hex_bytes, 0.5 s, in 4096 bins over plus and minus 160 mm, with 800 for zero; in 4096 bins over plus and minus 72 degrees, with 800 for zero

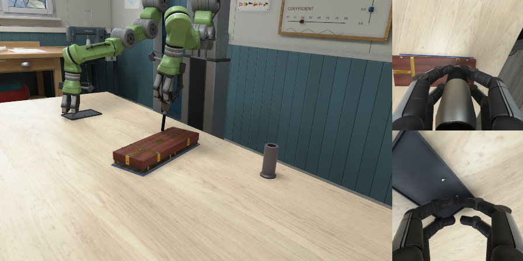R -529 405 1352, -10 99 -9, 15 -7 -99, 8, tips 18 -12 131, 18 12 131, -18 12 131, -18 -12 131. L -88 251 1075, -13 98 14, 50 -5 87, 12, tips 19 13 145, 18 -14 145, -18 -12 144, -18 12 144. Base. Camera 423, 1 32 95, 100 -5 0

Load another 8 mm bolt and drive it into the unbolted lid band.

7FE7FC7FF800800800EFD80080080080080080080080080080080080090187081385C71A802FF3800800800800800800800800800800800800800800800
